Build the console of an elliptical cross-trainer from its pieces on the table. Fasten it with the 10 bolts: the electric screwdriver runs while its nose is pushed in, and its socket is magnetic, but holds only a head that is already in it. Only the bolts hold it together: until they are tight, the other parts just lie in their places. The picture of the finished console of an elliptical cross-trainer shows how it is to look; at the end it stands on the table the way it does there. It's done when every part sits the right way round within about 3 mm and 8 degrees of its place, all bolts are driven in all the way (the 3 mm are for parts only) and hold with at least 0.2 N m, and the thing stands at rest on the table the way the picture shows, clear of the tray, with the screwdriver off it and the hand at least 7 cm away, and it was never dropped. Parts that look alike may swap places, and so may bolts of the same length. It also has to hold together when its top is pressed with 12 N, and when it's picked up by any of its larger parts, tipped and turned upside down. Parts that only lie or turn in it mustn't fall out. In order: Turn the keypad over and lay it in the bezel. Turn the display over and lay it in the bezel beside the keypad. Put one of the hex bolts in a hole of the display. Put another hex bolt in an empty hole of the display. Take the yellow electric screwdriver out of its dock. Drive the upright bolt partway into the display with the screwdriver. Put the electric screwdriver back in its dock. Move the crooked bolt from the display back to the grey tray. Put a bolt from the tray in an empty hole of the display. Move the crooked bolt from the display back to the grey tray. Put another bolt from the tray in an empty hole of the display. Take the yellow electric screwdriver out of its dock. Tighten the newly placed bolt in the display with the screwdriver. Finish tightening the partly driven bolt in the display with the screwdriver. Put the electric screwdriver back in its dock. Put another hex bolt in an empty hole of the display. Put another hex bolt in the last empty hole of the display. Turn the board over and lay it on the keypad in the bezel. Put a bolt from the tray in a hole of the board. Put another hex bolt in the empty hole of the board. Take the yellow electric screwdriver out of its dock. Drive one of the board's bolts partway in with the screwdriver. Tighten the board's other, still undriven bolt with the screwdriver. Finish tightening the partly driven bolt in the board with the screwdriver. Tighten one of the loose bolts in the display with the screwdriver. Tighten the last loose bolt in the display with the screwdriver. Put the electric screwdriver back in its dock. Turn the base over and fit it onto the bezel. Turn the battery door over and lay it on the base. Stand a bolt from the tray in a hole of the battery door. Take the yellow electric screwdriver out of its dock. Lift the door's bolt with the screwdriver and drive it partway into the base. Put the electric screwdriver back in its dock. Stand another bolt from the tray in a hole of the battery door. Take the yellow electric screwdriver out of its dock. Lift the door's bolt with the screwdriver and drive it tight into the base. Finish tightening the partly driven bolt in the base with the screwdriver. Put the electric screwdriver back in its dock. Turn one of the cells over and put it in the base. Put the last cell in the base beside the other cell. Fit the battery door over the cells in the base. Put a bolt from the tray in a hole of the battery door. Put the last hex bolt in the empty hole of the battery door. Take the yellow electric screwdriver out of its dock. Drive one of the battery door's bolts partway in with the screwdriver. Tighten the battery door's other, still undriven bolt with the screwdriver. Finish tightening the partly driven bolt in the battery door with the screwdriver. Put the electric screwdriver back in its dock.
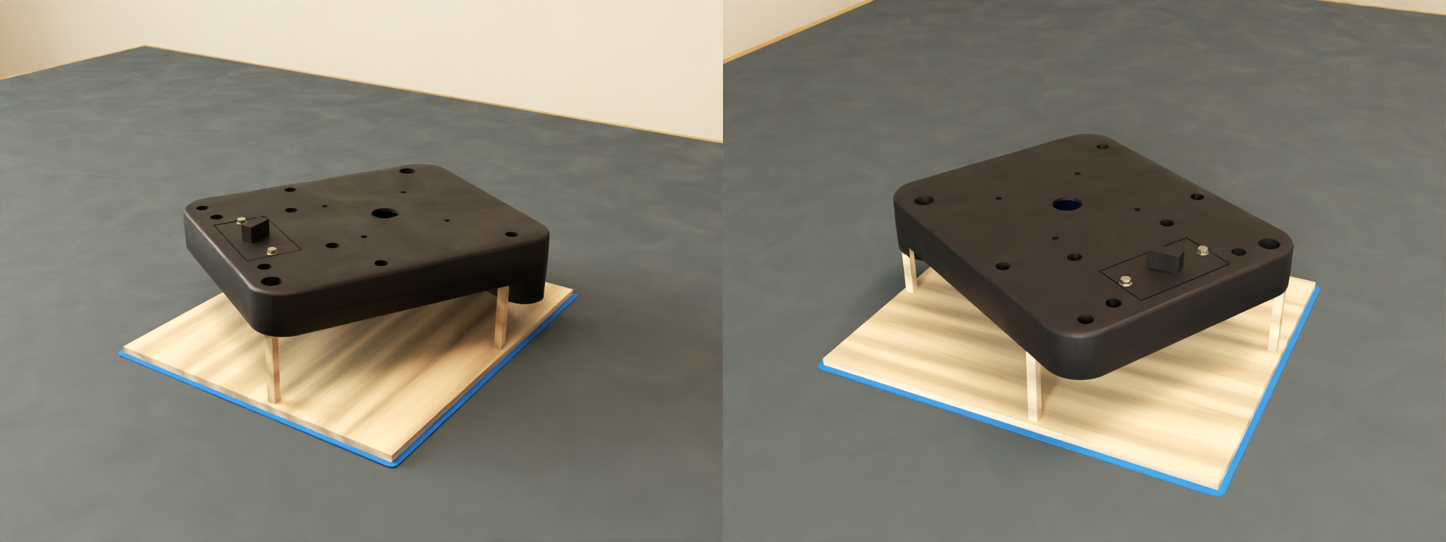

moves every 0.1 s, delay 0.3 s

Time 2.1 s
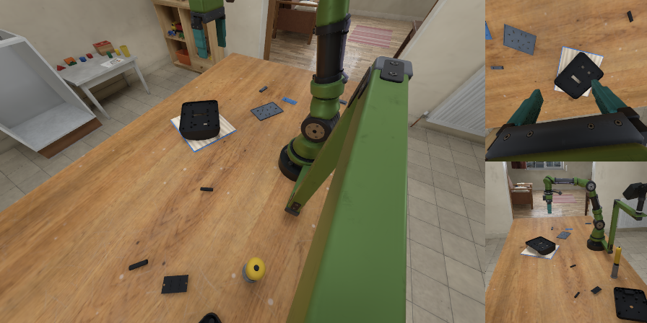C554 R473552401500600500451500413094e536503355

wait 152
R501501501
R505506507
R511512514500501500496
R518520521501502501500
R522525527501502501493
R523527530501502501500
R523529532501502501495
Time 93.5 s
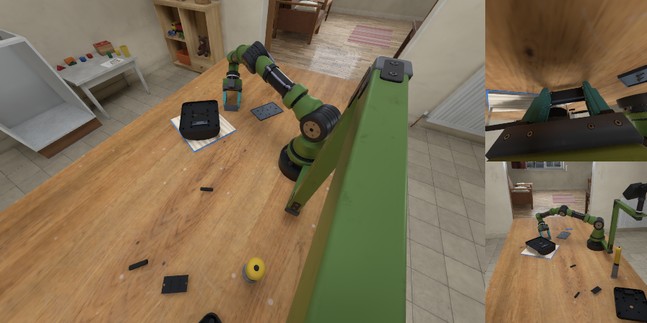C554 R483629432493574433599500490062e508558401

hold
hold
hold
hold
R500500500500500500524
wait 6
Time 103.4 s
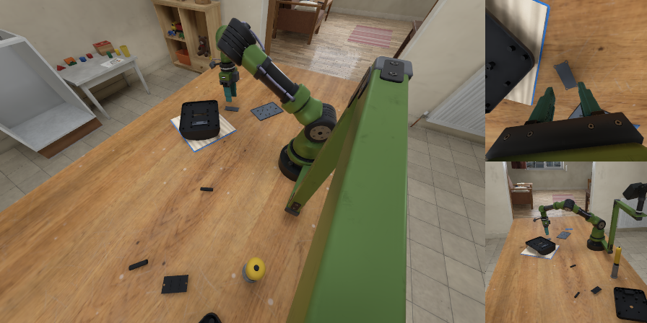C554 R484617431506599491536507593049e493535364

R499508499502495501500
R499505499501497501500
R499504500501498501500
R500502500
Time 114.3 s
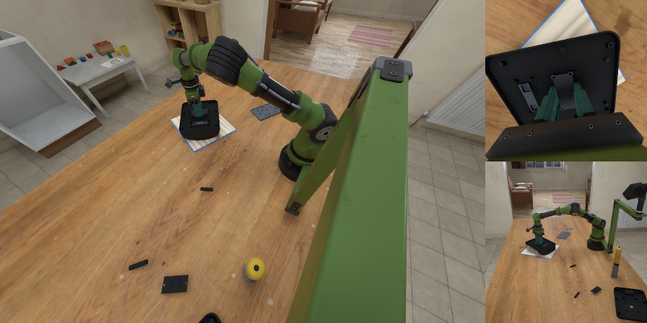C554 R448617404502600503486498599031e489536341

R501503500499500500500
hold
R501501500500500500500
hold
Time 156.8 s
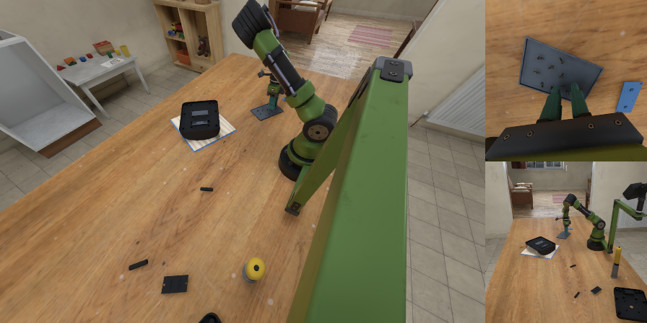C554 R536625428498600496545504589022e503528372

R495494500496486510500
R494495500495486510500
R494496500495486511500
R495496500496486511500
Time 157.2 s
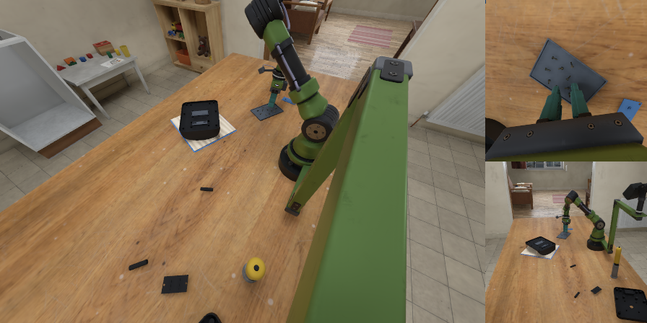C554 R533622428485598488523516596022e510524376

R495496500496486511500
R495496500496486511500
R495496500495486510500
R496496500495486510500
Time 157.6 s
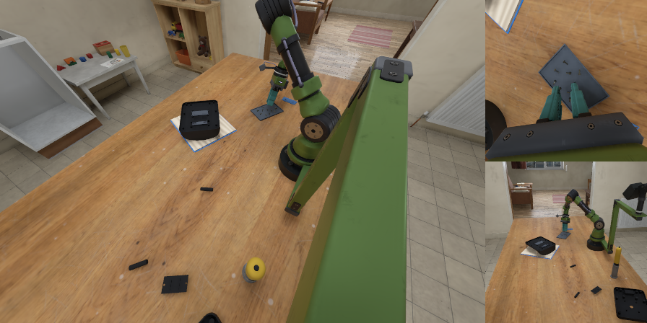C554 R531620428473593476498524597022e517523383

R496497499496486511500
R496499499496486511500
R496499500495487511500
R496498500495486510500e506511514
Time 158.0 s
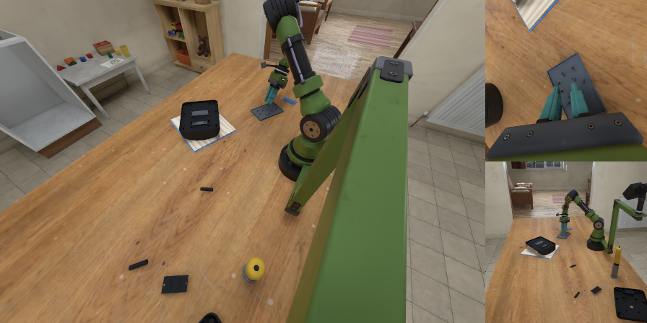C554 R529618428465586463473528592022e522525389

R496499499496486510500
R496500499496486511500
R497500499496486511500
R497501499496486510500
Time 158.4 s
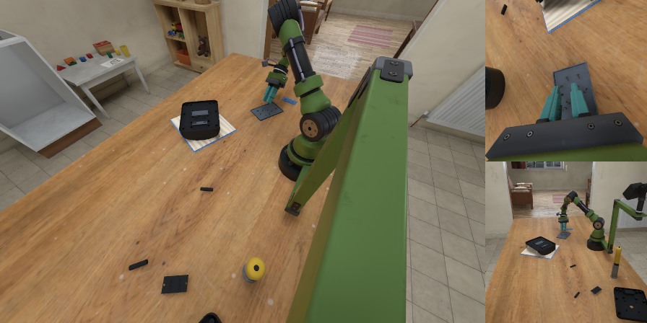C554 R527618428462577450450528582022e526529395

R497501499495487510500
R498501499495486511500
R498501499496486511500
R497502499496486511500
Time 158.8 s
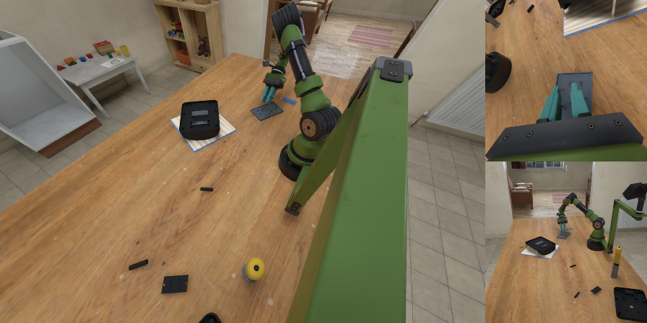C554 R525618427462567437429523567022e529534401

R497503500496486510500
R498504501496486510500
R498505501495487510500
R498506500496488510500
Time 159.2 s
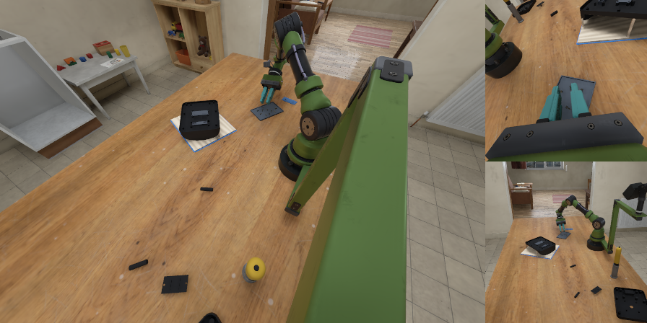C554 R524619427467557425414514548022e532540406

R499507500497490508500
R500508501498494504500
R499507500499497502500
R499505500
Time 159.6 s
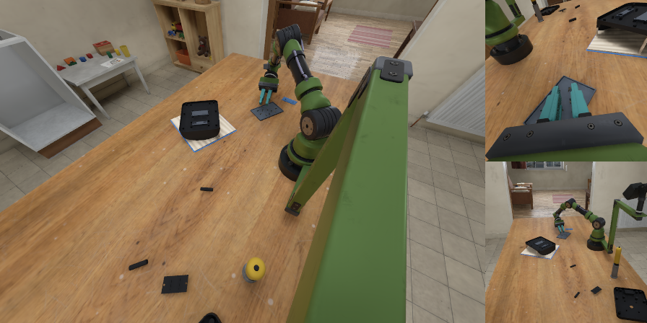C554 R524621427475547416405502530022e535548411

R499503500
hold
hold
hold
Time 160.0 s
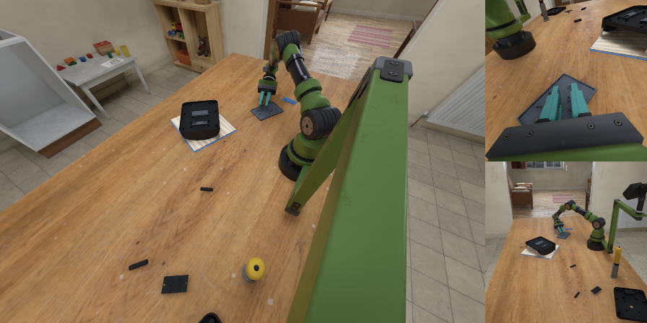C554 R523624427477545414403500526022e536552413

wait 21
R500501500500500500493
R500502500
R500503500500499500489
R500504500
R500505500500499500500
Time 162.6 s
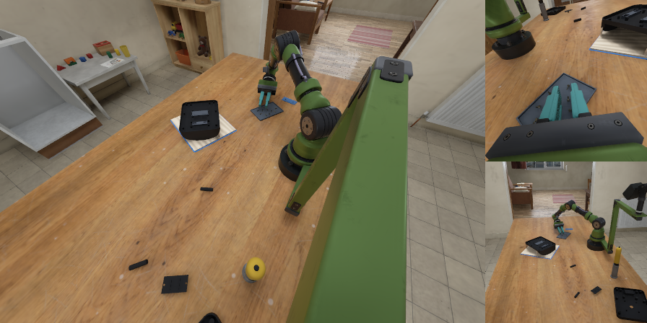C554 R523624427477546414403500526022e535553413

R500506501
R500506501
R499504500
R499503500
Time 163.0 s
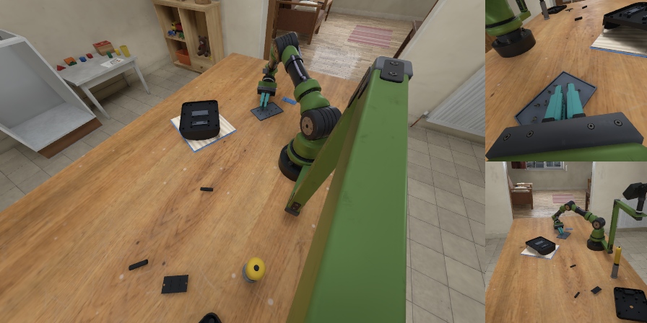C554 R523626427478546414403500524011e535554413

hold
hold
hold
hold
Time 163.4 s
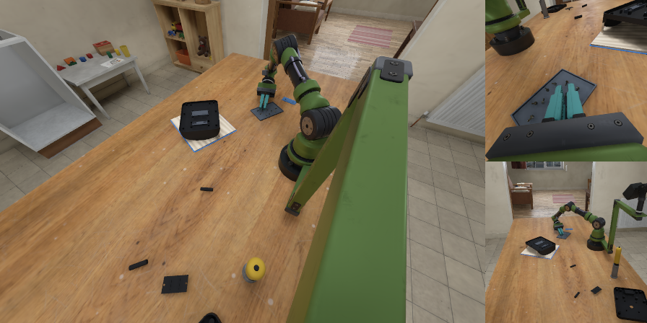C554 R523628427478545414403500524011e535556414

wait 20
R501500499501500499500
hold
hold
hold
hold
hold
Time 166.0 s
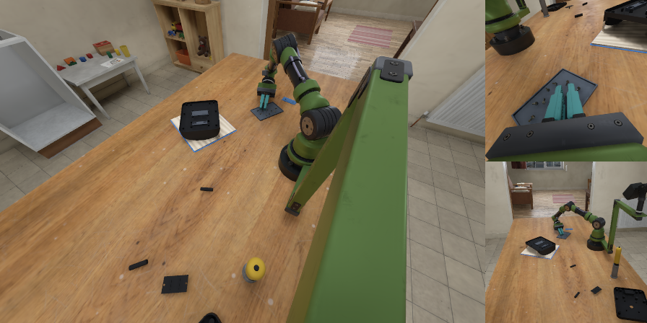C554 R523628427479546414403501524011e534555413

hold
hold
hold
hold
hold
hold
hold
hold
hold
hold
hold
hold
hold
R500500500500500500489
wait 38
R499498500
R497490500501499500500
R493482498504498500500
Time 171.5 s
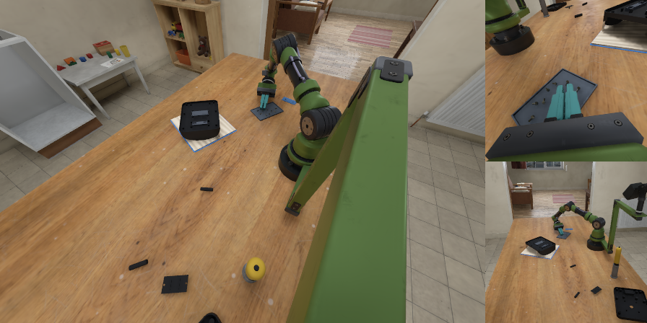C554 R523628427479546414403501524006e534555413

R485480493509496501500
R478482488513494501500
R474485487516494501500
R474488487517493501500
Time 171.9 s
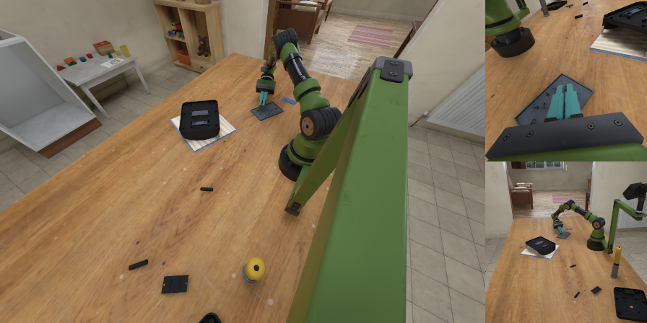C554 R521622426480550416403499523006e533551412

R474490488516493501500
R473492489516493502500
R473492490516493502500
R473492490516493501500e485480463
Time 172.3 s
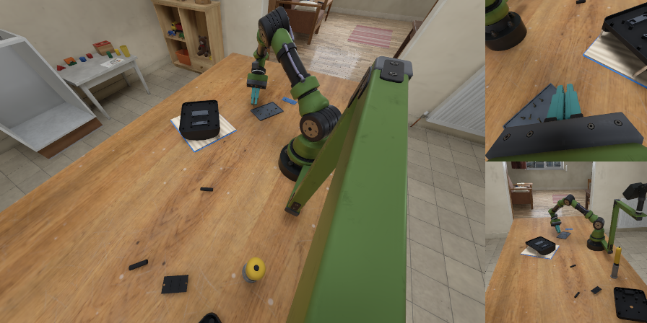C554 R510616421487569429401494512006e520536398

R474493489517493501500
R474494488517493501500
R472495487516493502500
R471495486516493502500
